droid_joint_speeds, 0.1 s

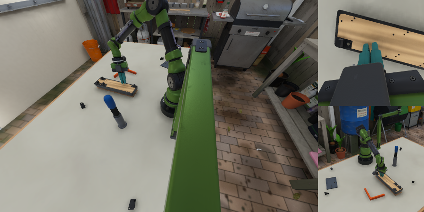R joints 53 36 41 104 -29 71 -137, 365 -86 73, -14 30 -95, 95 32 -4, 6. Camera -3 427 540, 14 -60 -78, -97 -23 0

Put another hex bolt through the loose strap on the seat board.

[-0.31, -0.19, -0.30, 0.03, 0.11, -0.03, 1.12, 0.94]
